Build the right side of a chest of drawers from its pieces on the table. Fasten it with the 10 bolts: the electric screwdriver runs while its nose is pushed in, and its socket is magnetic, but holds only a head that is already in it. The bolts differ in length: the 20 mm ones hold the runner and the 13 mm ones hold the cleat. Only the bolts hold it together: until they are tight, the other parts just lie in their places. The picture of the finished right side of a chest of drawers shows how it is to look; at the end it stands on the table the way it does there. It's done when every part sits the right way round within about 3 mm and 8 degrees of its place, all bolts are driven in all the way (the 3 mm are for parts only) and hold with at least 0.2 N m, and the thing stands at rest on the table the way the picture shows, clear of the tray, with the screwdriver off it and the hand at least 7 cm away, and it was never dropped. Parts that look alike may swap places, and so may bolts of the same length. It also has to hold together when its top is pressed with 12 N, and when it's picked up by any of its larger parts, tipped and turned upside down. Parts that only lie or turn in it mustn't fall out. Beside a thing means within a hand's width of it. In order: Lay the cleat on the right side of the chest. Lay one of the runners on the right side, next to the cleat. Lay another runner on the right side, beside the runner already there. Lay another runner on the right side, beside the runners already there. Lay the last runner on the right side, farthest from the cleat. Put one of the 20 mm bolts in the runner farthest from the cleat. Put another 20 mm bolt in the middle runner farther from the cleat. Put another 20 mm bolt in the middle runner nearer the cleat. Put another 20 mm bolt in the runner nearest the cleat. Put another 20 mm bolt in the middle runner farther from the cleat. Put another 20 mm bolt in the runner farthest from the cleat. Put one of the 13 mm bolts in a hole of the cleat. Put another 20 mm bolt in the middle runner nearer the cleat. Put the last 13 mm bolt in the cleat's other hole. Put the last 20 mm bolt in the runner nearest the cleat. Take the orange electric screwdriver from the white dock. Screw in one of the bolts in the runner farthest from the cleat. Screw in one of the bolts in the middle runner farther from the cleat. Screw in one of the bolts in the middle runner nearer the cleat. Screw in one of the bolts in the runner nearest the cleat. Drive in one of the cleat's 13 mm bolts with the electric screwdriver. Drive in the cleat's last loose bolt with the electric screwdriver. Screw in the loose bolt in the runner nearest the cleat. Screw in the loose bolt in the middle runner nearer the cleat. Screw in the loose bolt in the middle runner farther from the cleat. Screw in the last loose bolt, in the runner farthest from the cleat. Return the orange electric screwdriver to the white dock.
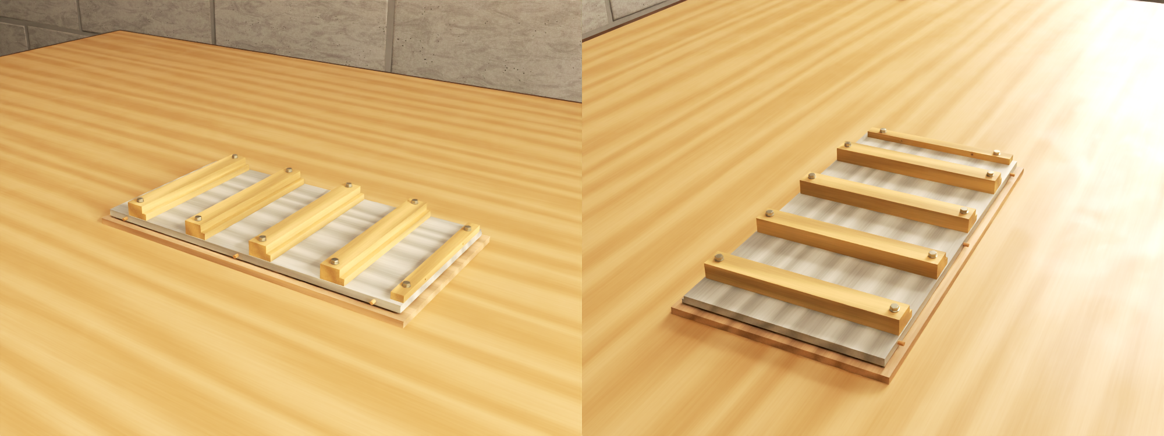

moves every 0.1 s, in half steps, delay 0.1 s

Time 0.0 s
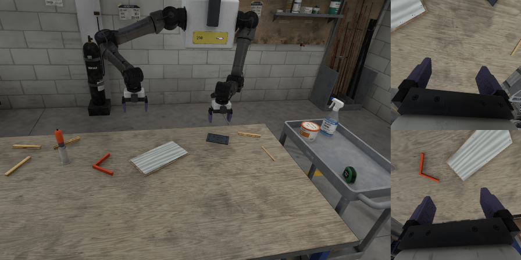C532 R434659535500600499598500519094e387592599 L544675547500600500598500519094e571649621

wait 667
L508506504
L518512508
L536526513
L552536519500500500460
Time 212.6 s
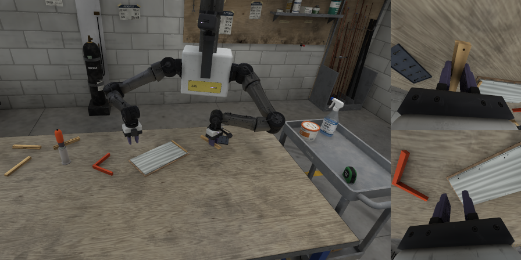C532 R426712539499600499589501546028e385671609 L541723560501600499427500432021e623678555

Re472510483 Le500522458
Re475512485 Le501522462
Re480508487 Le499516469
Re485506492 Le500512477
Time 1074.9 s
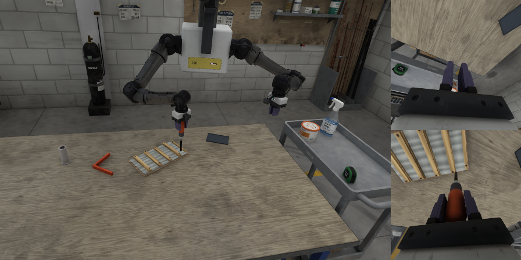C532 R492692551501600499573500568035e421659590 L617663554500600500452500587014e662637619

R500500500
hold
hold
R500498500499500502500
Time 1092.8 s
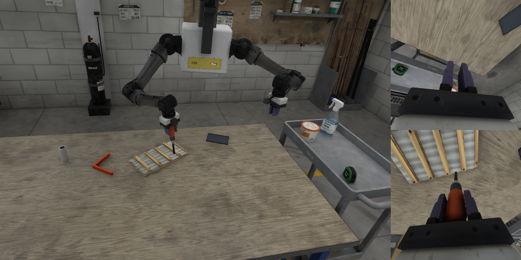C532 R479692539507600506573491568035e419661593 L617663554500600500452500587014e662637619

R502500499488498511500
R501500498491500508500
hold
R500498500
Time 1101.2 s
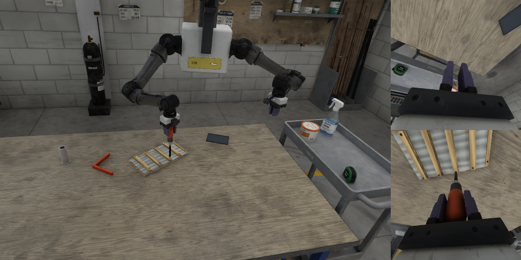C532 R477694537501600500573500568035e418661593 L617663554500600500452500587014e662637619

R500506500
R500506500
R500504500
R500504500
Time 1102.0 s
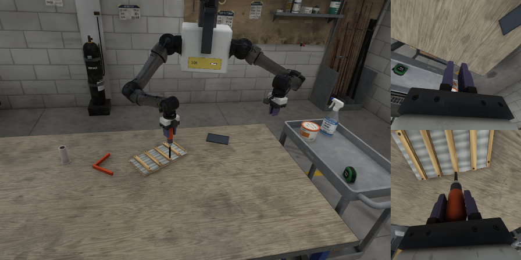C532 R477695537501600500573499568035e418661593 L617663554500600500452500587014e662637619

R499508504
R498508506
R498508506
R498508506
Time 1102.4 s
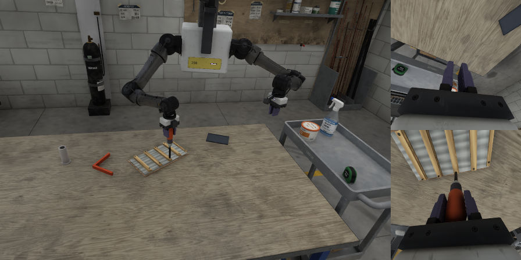C532 R477696538501600499573500568035e418662594 L617663554500600500452500587014e662637619

R499510504
R499510504
R499510504
hold
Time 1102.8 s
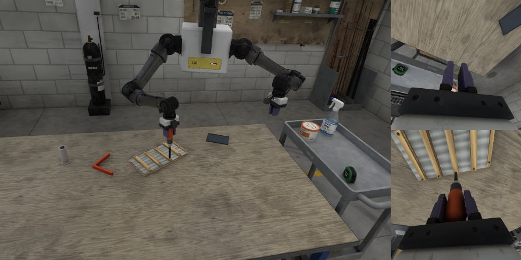C532 R477696538502600499573500568035e418662594 L617663554500600500452500587014e662637619

R499510504
hold
R501510504
hold
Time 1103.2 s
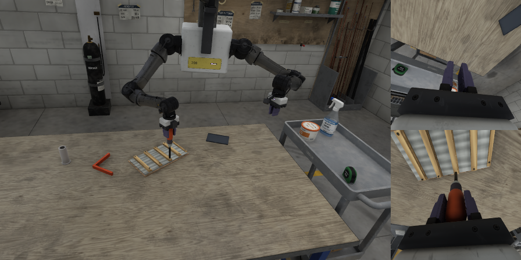C532 R477696538502600499573500568035e418662594 L617663554500600500452500587014e662637619

hold
hold
hold
Re508514507
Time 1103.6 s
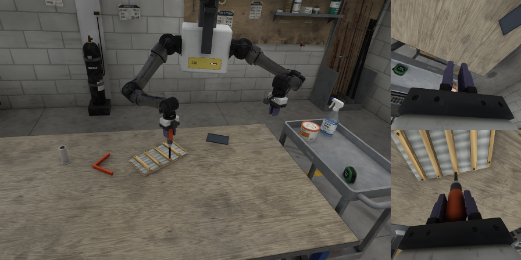C532 R477697538501600499573500568035e418662594 L617663554500600500452500587014e662637619

hold
hold
R498510506
hold
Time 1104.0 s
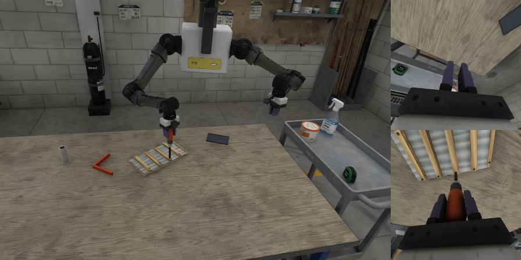C532 R477697538501600498573500568035e419663595 L617663554500600500452500587014e662637619

R499510504
R499510504
R499510504
hold
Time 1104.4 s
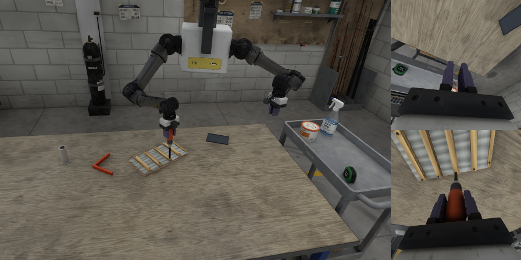C532 R477697538501600499573500568035e419663595 L617663554500600500452500587014e662637619

R499512504
hold
hold
R498510506501500502500
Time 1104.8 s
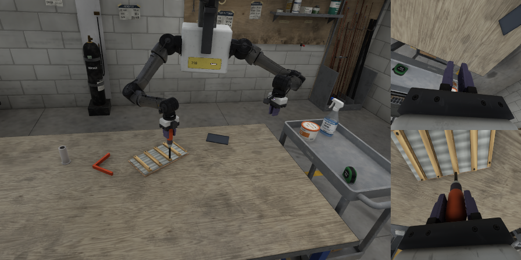C532 R477697538502600499573500568035e419663595 L617663554500600500452500587014e662637619

hold
R499512504
hold
hold
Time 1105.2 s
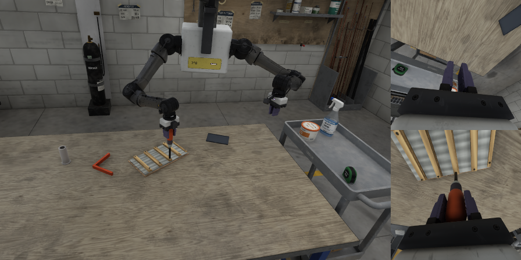C532 R477697538501600499573500568035e419664595 L617663554500600500452500587014e662637619

hold
hold
hold
hold
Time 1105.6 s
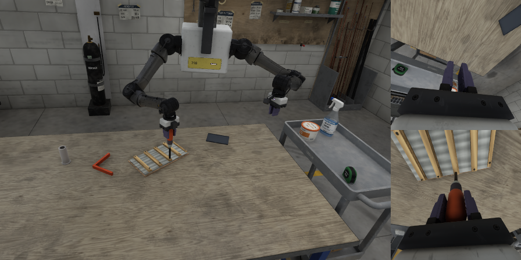C532 R477698538501600499573500568035e419664595 L617663554500600500452500587014e662637619

R498512506
hold
hold
hold
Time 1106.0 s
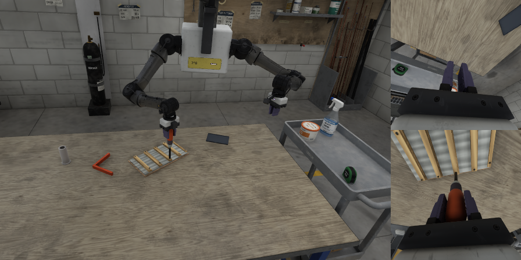C532 R477698538501600498573500568035e419664595 L617663554500600500452500587014e662637619

hold
hold
hold
R499512504
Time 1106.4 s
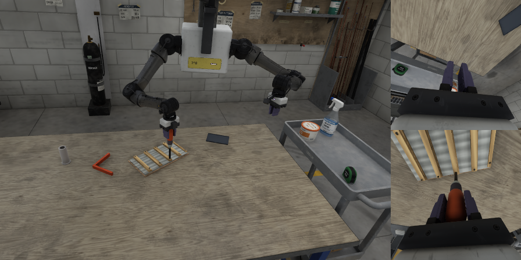C532 R477698538501600498573500568035e419664595 L617663554500600500452500587014e662637619

hold
hold
hold
hold
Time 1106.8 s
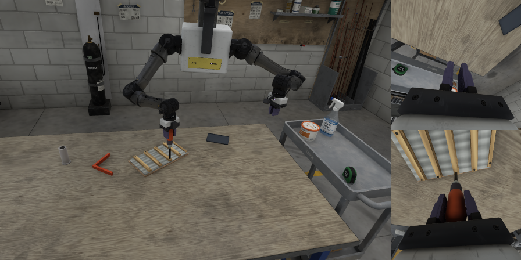C532 R477698538501600499573500568035e419664595 L617663554500600500452500587014e662637619

hold
hold
hold
R497512503
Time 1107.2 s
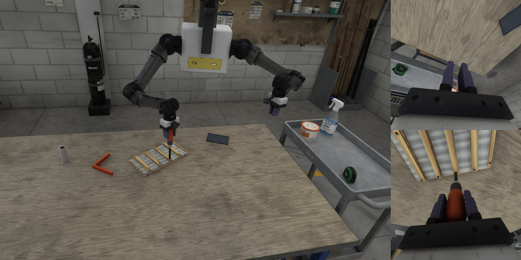C532 R477698538501600499573500568035e419664595 L617663554500600500452500587014e662637619

hold
hold
R498512506
hold
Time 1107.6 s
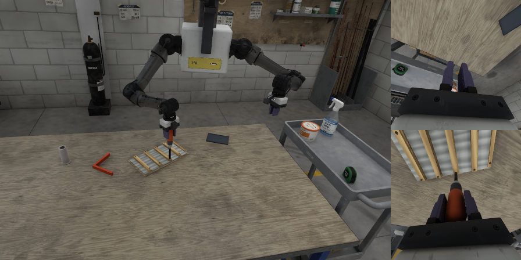C532 R477698538501600499573500569035e419664595 L617663554500600500452500587014e662637619

hold
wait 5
Re514518510
hold
hold
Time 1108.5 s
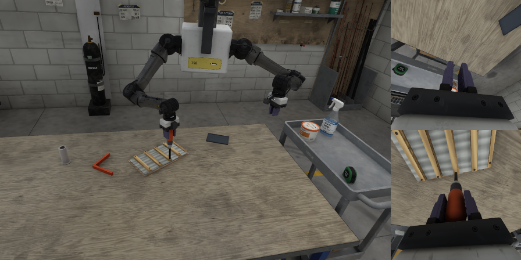C532 R477698538501600499573500568035e421666596 L617663554500600500452500587014e662637619

hold
hold
R499510504
R498508501504500501500
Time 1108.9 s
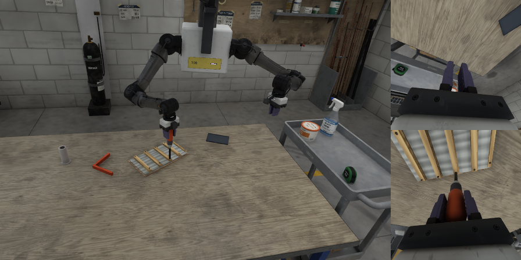C532 R477698538501600499573500568035e421666596 L617663554500600500452500587014e662637619

R491508495507500496500
R485508487511500491500
R480508484514500487500
R478510481517500486500
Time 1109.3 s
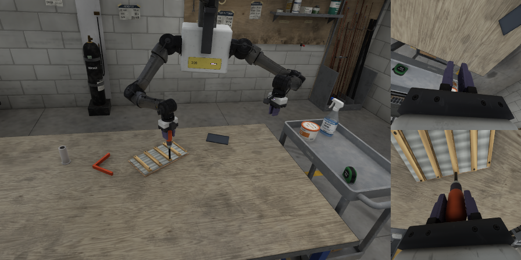C532 R475698535507600504573492568035e420665595 L617663554500600500452500587014e662637619

R478512481517500486500
R476512483517500486500
R476514483515500485500
R476514483515500485500
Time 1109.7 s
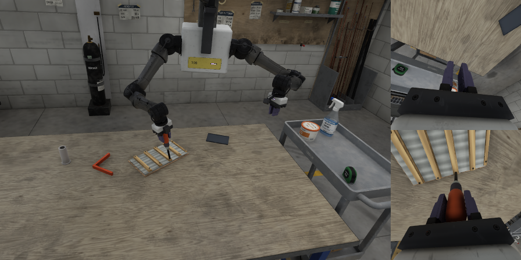C532 R470699531519597516570475567035e421663593 L617663554500600500452500587014e662637619

R481506486513500489500
R486496492510500493500
R492486498504500499500
R494476498499500504500e488482492
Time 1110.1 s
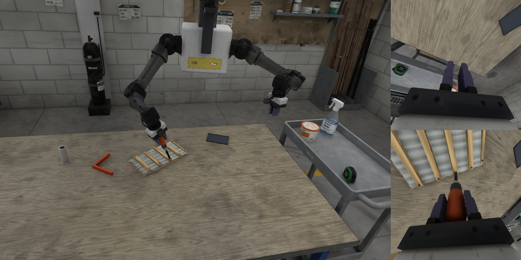C532 R467699528527593524568464564035e421662591 L617663554500600500452500587014e662637619

R499472496491500510500e479474492
R499474496485500516500
R501480498482500518500
R500486500482500518500
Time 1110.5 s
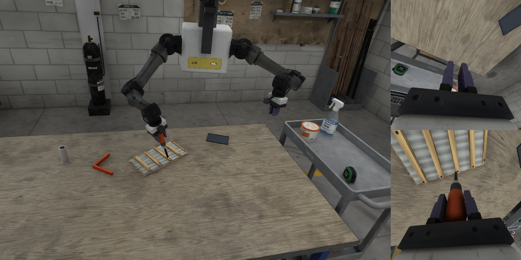C532 R466694527518597516571476566035e418658591 L617663554500600500452500587014e662637619

R499492498482500520500
R499496498482500520500
R501498498485500515500
R502500501488500511500
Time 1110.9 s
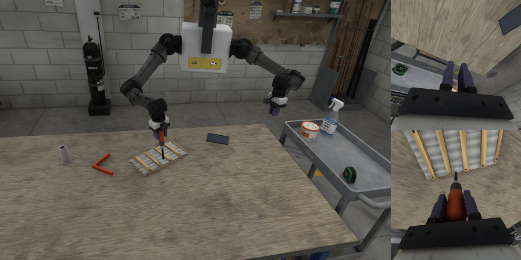C532 R466692527504600503573495568035e417657591 L617663554500600500452500587014e662637619

R500500500494500507500
hold
hold
hold
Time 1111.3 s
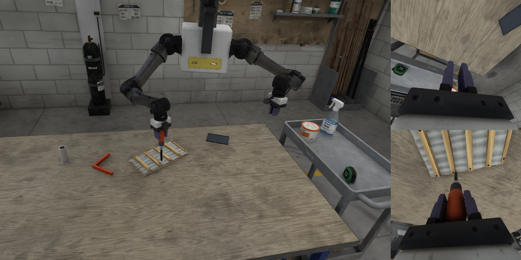C532 R466693527501600500573500568035e416657591 L617663554500600500452500587014e662637619

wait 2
R500498500498500501500
hold
R500498500500500500500
hold
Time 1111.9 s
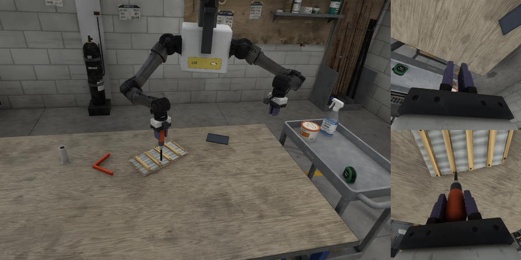C532 R466693527500600499573501568035e416657592 L617663554500600500452500587014e662637619

hold
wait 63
R497500497
R492500491
R491500489
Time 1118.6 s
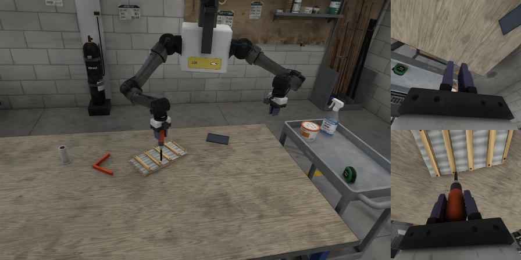C532 R466693527500600499573500568035e416657591 L617663554500600500452500587014e662637619

R492500491
R495502494
R497504497
R498508499
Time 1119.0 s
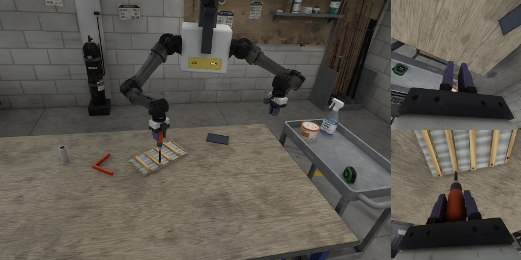C532 R464694525500600499573501568035e416657591 L617663554500600500452500587014e662637619

R500510500
R502508501
R500508500
hold
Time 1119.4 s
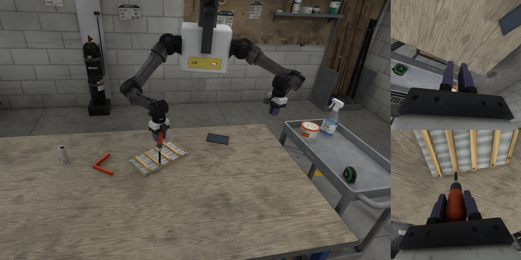C532 R464695525500600499573500568035e417657591 L617663554500600500452500587014e662637619

hold
R499506502
hold
R499506504
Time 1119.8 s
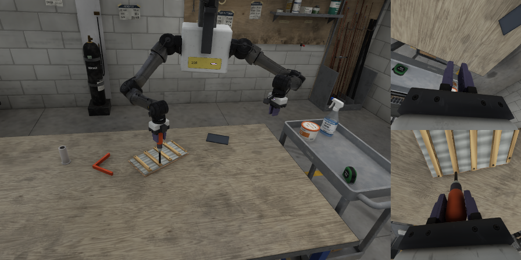C532 R464696525501600499573500568035e417658592 L617663554500600500452500587014e662637619

R498508506
R498510506
R498510506
R500510506
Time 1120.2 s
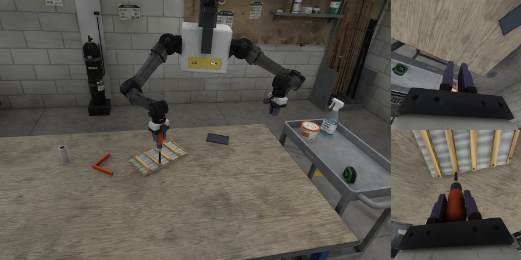C532 R464696526501600498573501568035e416658592 L617663554500600500452500587014e662637619

R500510506
R498512506
hold
R498512506
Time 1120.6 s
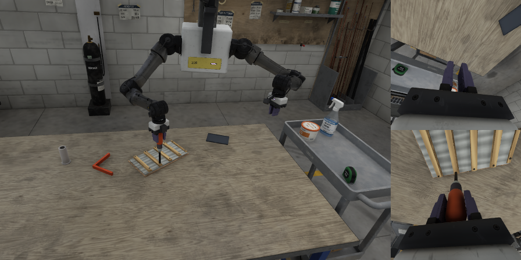C532 R464696526501600498573501568035e416658593 L617663553500600500452500587014e662637619

R500512506
hold
hold
R499512504
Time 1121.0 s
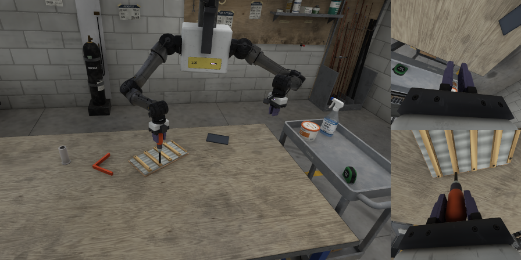C532 R464697526501600498573501568035e416658593 L617663554500600500452500587014e662637619

hold
hold
hold
hold
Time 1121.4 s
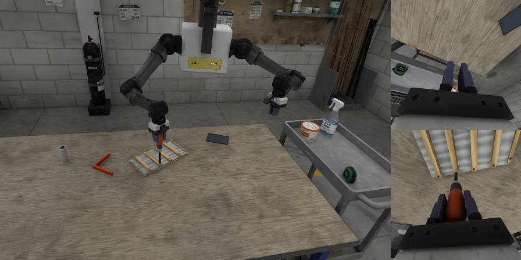C532 R464697526501600498573501568035e416658593 L617663554500600500452500587014e662637619

Re513518506
hold
hold
R498512506
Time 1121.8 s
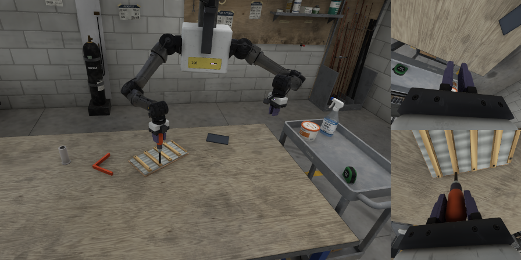C532 R464697526501600498573501568035e417660593 L617663554500600500452500587014e662637619

hold
hold
hold
hold
